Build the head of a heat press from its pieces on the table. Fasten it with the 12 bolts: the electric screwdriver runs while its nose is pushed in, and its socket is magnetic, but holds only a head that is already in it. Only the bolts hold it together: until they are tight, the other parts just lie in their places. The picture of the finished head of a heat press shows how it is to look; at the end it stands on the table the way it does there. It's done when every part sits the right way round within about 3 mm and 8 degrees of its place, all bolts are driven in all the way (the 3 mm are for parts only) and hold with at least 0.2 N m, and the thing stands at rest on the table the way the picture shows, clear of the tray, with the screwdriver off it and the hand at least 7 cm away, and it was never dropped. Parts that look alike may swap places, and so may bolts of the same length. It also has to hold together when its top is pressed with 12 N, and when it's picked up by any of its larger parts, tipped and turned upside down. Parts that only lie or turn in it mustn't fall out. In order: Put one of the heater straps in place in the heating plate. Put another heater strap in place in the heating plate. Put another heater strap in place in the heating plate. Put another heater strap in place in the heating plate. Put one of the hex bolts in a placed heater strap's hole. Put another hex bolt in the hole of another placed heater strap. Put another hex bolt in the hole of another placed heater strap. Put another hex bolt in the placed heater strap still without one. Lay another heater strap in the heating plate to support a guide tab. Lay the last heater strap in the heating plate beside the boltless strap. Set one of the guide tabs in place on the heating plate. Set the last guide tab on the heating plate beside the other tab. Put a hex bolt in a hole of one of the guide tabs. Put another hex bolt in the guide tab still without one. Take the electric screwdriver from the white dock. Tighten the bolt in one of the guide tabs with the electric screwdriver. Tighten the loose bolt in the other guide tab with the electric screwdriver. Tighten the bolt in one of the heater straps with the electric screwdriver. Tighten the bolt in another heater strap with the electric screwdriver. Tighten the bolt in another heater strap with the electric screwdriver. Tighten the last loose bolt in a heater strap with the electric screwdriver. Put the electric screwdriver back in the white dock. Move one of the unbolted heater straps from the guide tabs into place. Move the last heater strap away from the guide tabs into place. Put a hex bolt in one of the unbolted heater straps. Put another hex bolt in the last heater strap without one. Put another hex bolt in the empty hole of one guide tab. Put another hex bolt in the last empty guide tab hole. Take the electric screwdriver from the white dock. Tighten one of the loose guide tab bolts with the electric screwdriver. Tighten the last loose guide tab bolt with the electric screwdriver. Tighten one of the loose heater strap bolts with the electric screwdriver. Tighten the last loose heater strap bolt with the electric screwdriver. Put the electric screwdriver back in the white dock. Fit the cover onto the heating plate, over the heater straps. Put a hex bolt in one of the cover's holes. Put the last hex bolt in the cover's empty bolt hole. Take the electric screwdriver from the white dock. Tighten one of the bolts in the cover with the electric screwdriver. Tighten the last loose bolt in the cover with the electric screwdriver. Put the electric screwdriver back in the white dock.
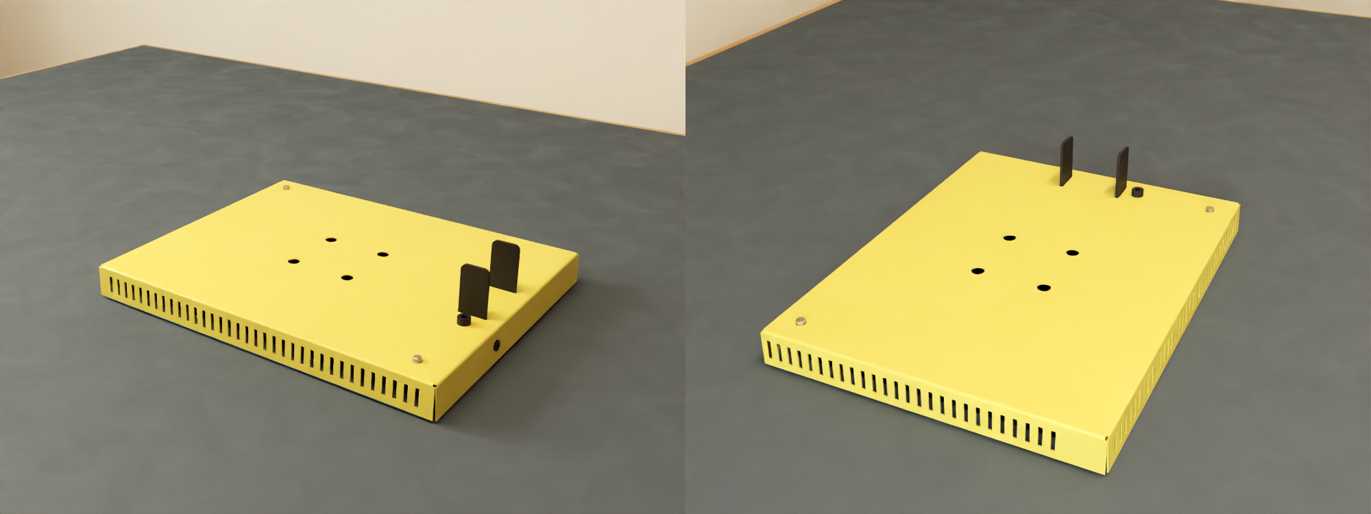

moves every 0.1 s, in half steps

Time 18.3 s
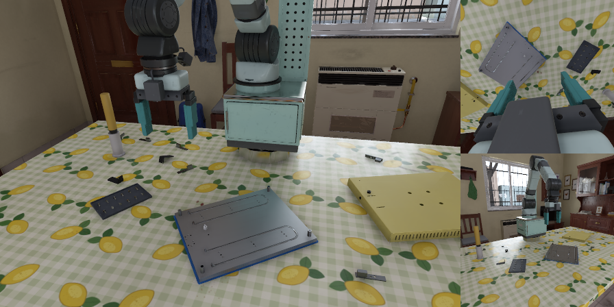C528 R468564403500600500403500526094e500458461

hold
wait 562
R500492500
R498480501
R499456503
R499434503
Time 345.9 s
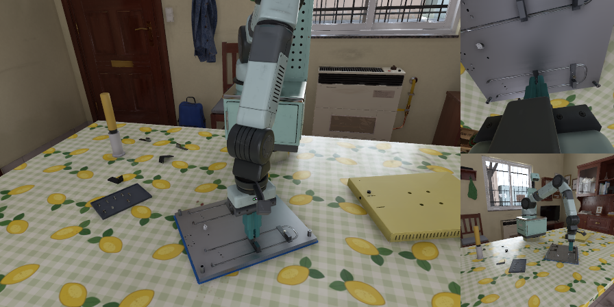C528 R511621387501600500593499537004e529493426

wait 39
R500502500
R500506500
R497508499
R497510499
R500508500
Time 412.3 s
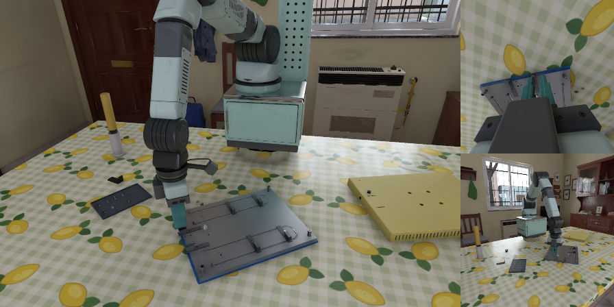C528 R467620397500600500467500594015e481491439

R445470564500544500500
R433472582500556500500e465464550
R430476594500562500500
R436480598500564500500
R442484600502564499500
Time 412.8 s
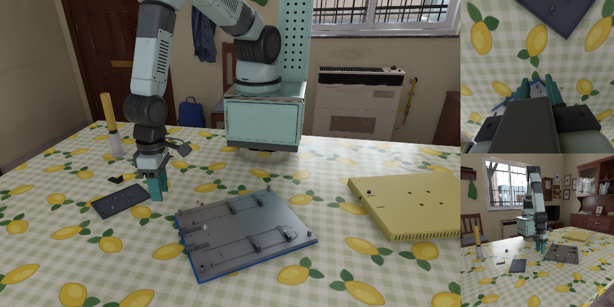C528 R451612418500600499517501599034e474482451

R449490601502564499500
R456494603500564500500
R461496600497564499500
R467496598493564499500
R475498596486564498500
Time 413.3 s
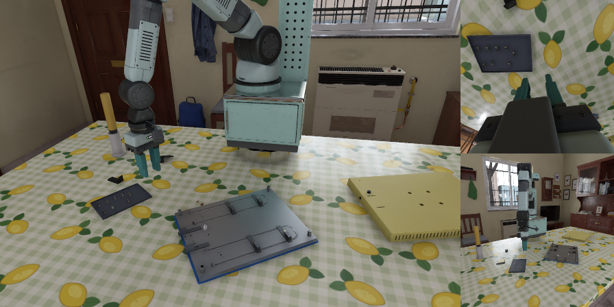C528 R440610444500600498567502574034e466477464

R483498591477562497500
R489500575471552498500
R492500565467546499500
R493502558467540499500
R494502555467538499500
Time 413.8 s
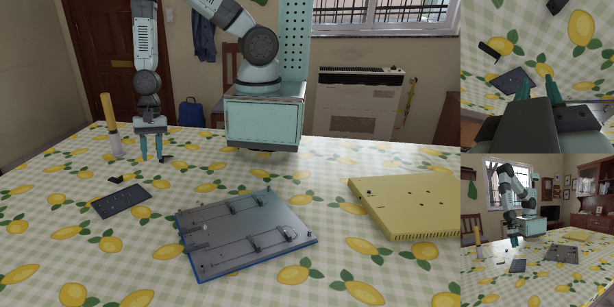C528 R437610463496596474593514534034e452476502

R496502554467538499500e480546686
R498502555464540498500e498558689
R503504560458544499500e520578703
R503504562455546498500
R509508570449550498500e580622720
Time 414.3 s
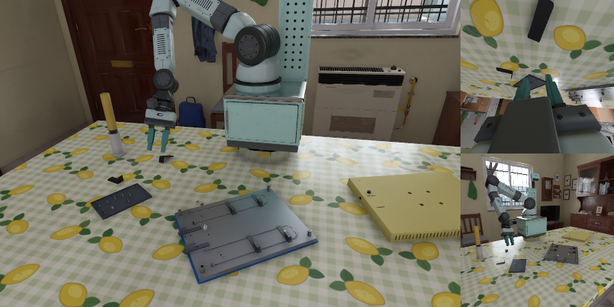C528 R437611478481583447598517492034e454493552

R512514576445552498500e622644713
R515520574445550498500e657664693
R512524567452542500500
R509526551463532501500
R505528537474522501500
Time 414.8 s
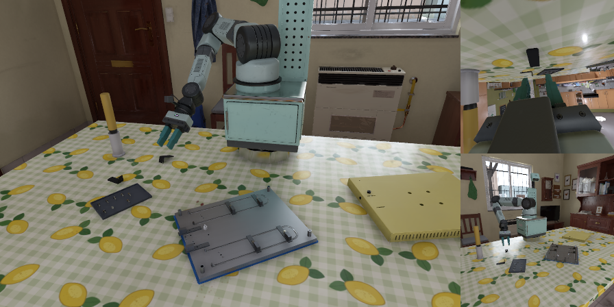C528 R439615494458557429588504452034e492532595

R504524518487510499500
R501522508
R503518501
R501512502500500500500
R501506502
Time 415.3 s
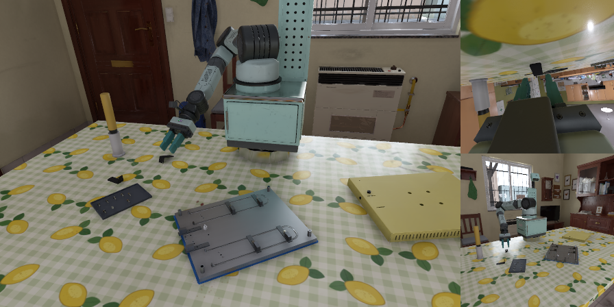C528 R440621497453551428584500446034e502544597

hold
hold
hold
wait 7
R500502500
R502506499
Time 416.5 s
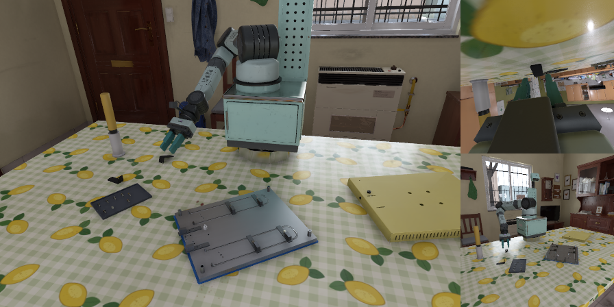C528 R440621497453551428584500446034e502544597

R502510499
R504514500
R504518500
R504516500
R502510499
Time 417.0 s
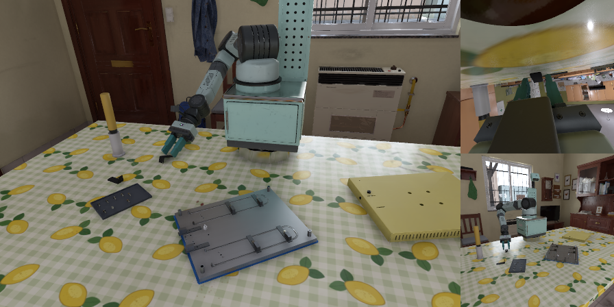C528 R441625497453551428584500446034e504548597

R500504500
hold
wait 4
R500502500
R500506500
R500508500
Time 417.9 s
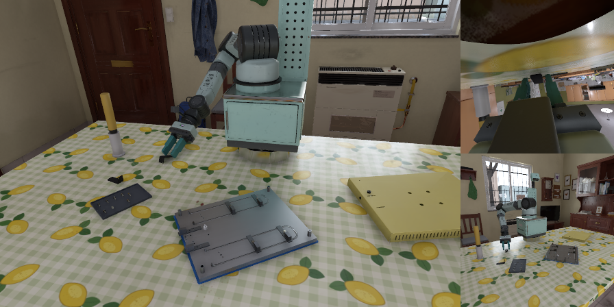C528 R441625497453551428584500446034e504549597

R500506500
R500506500
R500500500
hold
hold
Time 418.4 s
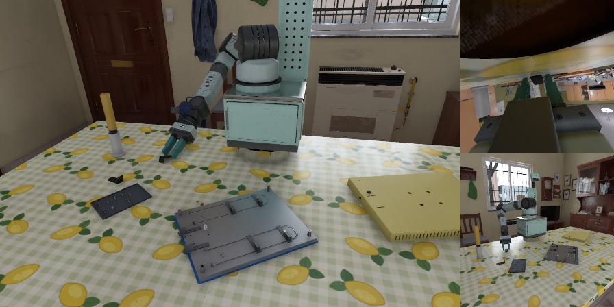C528 R441626497453551428584500446034e504549597

hold
hold
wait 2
R500500500500500500466
hold
hold
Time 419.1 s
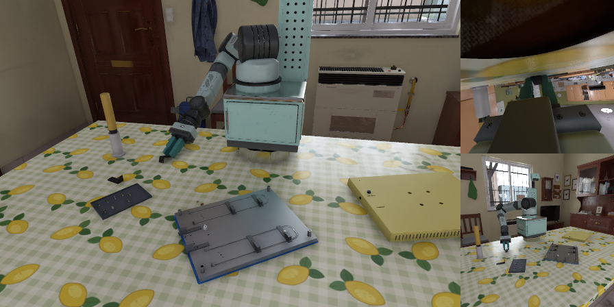C528 R441626497453551428584500446021e504549597

hold
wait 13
R500496500
R500492500
R500488500
R498480495502496504500
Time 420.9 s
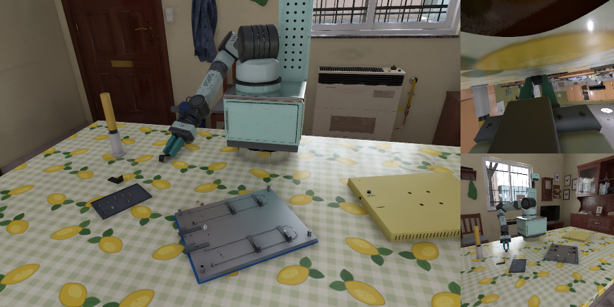C528 R441625497453551428584500446020e503548597

R494470487507490510500
R490458472514476522500
R488448453520460535500
R486442434526446548500
R483440418531436561500
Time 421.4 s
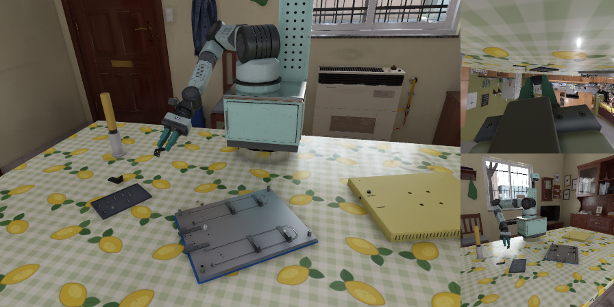C528 R438613488461551423592527472020e488535593

R487446407532432567500
R492454398529426570500
R499468398526426569500e387430397
R502476396523426571500
R507482398518428571500
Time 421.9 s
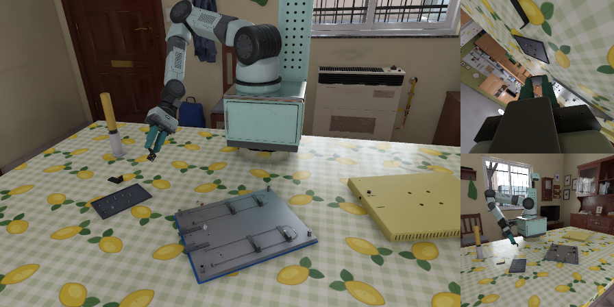C528 R437604465478554418562572531020e457515570

R514486398514426572500
R520488397513426573500
R528490396508426573500
R536492394504426573500
R547494394501424572500
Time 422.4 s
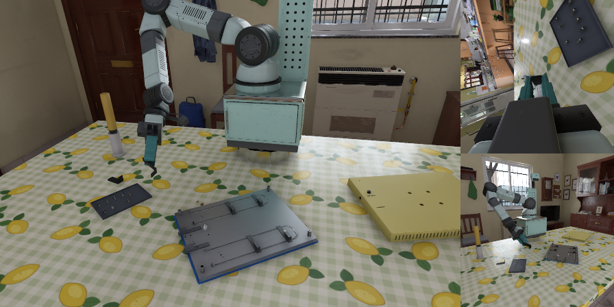C528 R443600436500555417469579553020e441505537

R552496396498426571500
R559502395496424574500
R564514397491424574500
R569526399488422571500
R571536408486426567500
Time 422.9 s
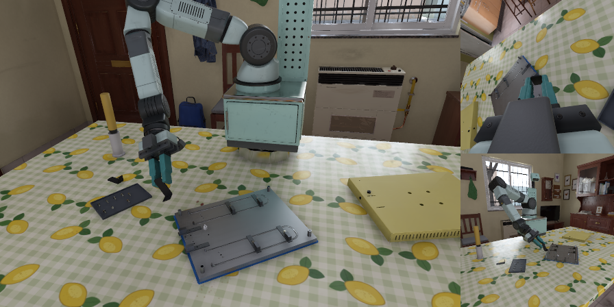C528 R458603409520558421408538505020e438501500

R567542418485434559500
R553542437488448547500
R539540459490466533500
R521534478495480518500
R509528490
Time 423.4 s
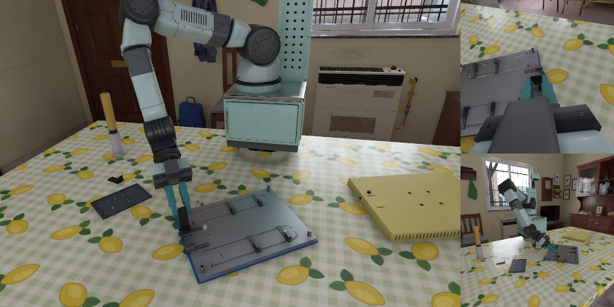C528 R470612395529559425407502465020e441507478

R501518497
R502510499
R500506500
hold
hold
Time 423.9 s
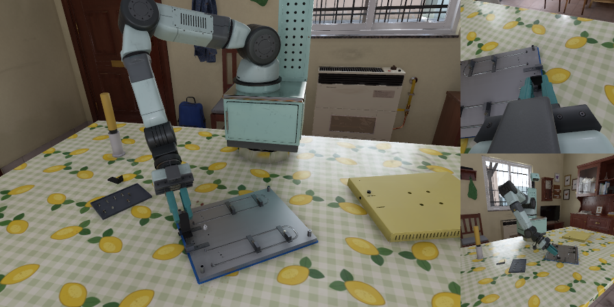C528 R471616394530560426407501463020e440510477

hold
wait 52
R501502502
R502506504
R502508504503500501500
R500508504
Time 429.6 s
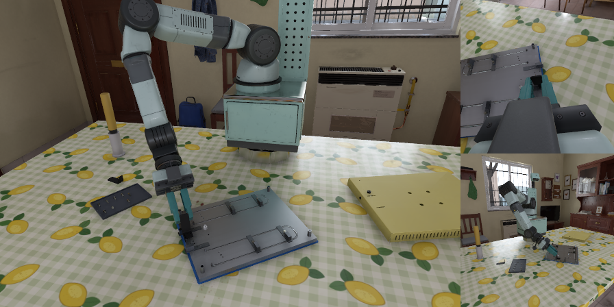C528 R471617395530560426407501463020e440510476

R499506503
R500506500
hold
R499502498
hold
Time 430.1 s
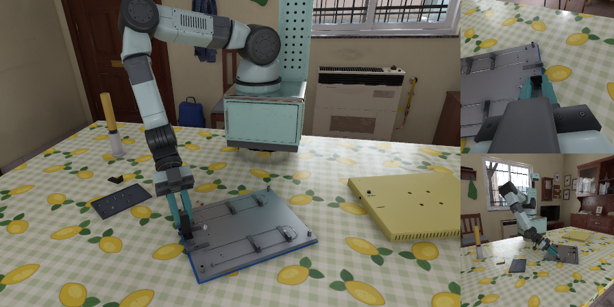C528 R471618395530561426407501463020e440511476

hold
R499502498500500500500
hold
hold
hold
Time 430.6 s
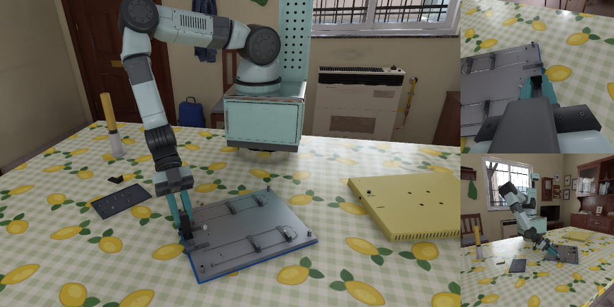C528 R471618395531561427407501462020e440511476

R499500498500500500515
R500500500500500500510
hold
hold
hold
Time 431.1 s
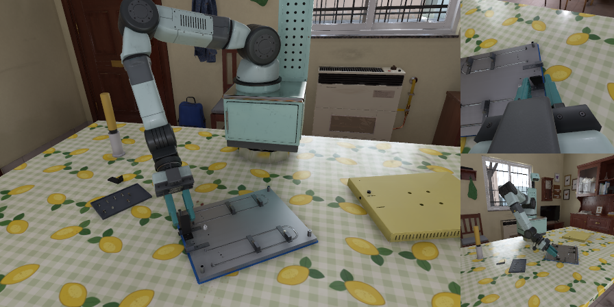C528 R471618395531561427407501462030e440511476

hold
hold
hold
hold
hold
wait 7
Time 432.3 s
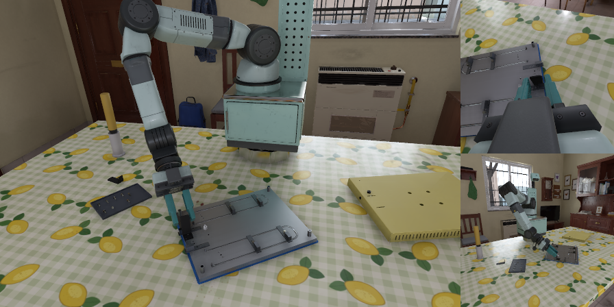C528 R471618395531561427407501462030e440511476

hold
hold
hold
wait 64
R500498500
R500494500
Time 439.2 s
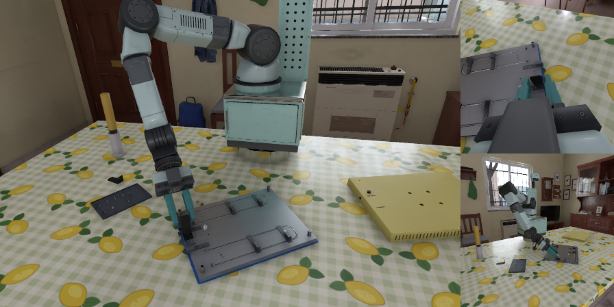C528 R471618395531561427407501462030e440511476

R500484500
R500472500
R499462503502502499500
R488460507505508496500
R473464512511518491503
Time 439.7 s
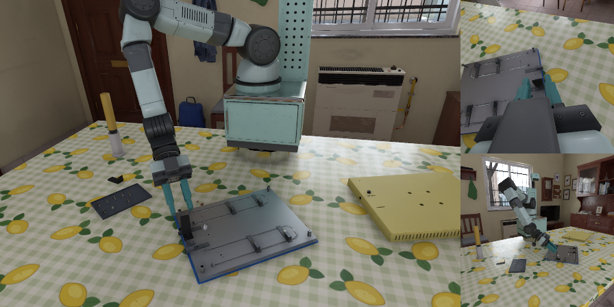C528 R469610396529562427406504466030e441504479

R451476522521532484500
R434492534532544477500
R418506547538558472500
R412512554539566470500
R411512561541572469500
